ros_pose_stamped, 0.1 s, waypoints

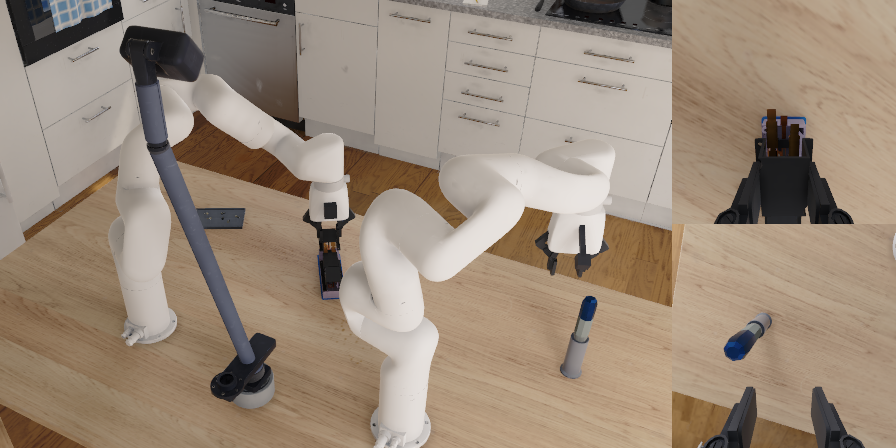R 383 -550 289, 0 0 -100, -37 93 0, 48. L 476 55 101, 0 0 -100, 54 -84 0, 37. Camera -847 -647 1240, 71 37 -60, 46 -89 0
right_pose: {position: {x: 0.3833, y: -0.5503, z: 0.2894}, orientation: {x: 0.186, y: -0.983, z: 0.001, w: 0.001}}
right_gripper: {position: 0.0479}
left_pose: {position: {x: 0.4755, y: 0.0554, z: 0.1014}, orientation: {x: 0.960, y: 0.280, z: 0.001, w: 0.001}}
left_gripper: {position: 0.0368}

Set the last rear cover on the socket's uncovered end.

right_pose: {position: {x: 0.3821, y: -0.5775, z: 0.2954}, orientation: {x: 0.110, y: -0.994, z: 0.004, w: 0.002}}
left_pose: {position: {x: 0.4752, y: 0.0552, z: 0.1015}, orientation: {x: 0.960, y: 0.280, z: 0.001, w: 0.001}}
left_gripper: {position: 0.0004}
